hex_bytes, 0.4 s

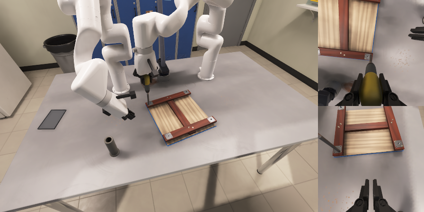R -154 531 473, 51 84 17, 31 1 -95, 8. L -73 434 631, -1 100 0, -86 -1 -51, 34. Camera 658, -1 71 71, 100 2 0

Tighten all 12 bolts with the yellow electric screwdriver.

800800800800800800E618007FC829800800800FFF
